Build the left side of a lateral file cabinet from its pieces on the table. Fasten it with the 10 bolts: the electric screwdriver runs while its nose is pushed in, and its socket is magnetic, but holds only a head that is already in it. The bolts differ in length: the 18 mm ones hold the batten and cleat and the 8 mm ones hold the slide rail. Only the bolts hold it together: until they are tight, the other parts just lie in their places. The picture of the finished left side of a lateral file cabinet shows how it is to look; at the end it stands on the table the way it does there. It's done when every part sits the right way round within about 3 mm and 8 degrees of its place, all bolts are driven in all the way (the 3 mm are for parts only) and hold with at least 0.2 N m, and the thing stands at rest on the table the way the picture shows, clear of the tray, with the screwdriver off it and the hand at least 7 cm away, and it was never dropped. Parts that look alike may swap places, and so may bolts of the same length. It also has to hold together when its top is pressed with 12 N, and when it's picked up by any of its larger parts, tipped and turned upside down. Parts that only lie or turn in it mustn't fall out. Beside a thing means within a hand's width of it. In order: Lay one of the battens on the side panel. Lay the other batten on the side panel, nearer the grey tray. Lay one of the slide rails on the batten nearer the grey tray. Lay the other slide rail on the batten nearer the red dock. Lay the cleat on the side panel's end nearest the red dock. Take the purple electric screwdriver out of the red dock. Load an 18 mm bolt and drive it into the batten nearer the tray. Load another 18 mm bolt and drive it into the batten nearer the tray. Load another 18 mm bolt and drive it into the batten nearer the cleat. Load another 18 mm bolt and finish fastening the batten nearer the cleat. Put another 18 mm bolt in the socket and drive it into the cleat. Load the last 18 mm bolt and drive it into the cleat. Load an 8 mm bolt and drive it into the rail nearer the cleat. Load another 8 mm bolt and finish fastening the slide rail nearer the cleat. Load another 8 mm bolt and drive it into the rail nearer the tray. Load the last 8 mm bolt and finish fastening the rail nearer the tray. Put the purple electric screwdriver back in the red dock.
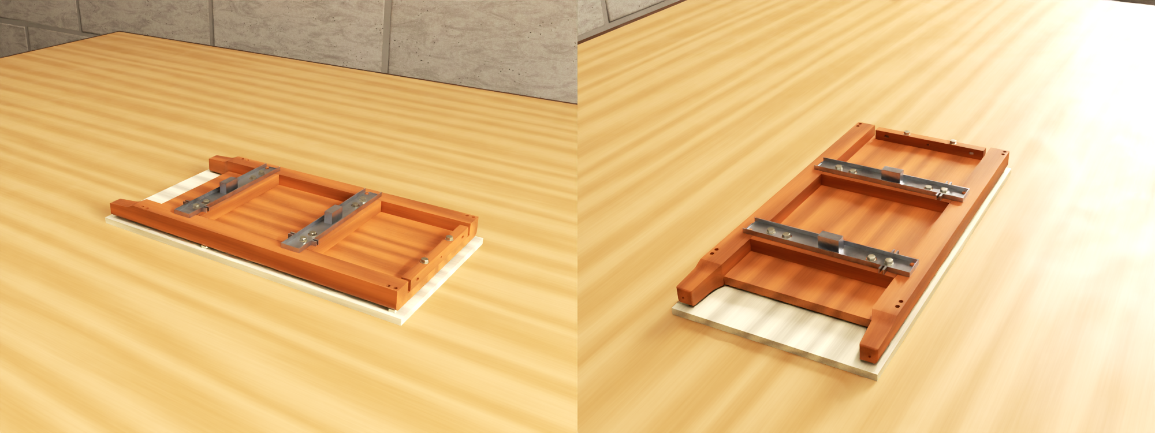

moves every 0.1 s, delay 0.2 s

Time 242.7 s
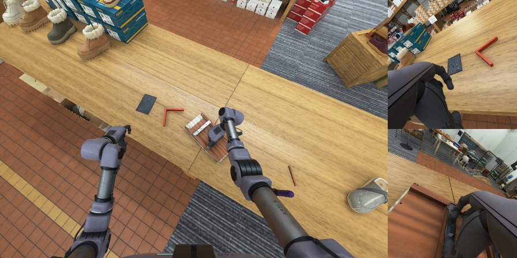C569 R531716314497600495413495450023t516518608i523570609m505543571r489540563l473538557e546635260 L412680307500600500500500400026t516482608i523425610m505456574r489460566l473462559e414649204 E500569

Rt500501500m500500501r500500501
Rt500502500m500500501
Rt500502500
R500500499t500502500
Rt500502501
hold
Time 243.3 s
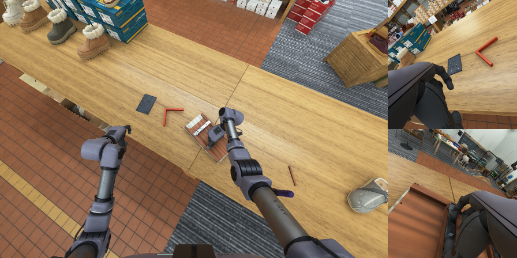C569 R531716314497600495414495450023t516519608i523571609m505544574r489540566l473538559e546635260 L412680307500600500500500400026t516482608i523425610m505456574r489460566l473462559e414649204 E500569

hold
Rt500501500
Rt500501500
hold
hold
hold
hold
hold
hold
hold
hold
hold
hold
hold
hold
hold
Rt500499500
hold
hold
hold
hold
hold
hold
hold
hold
hold
hold
hold
hold
Rt499500501
hold
hold
hold
hold
Rt500499500
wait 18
R500500500t501499500
R500492500
R500482500
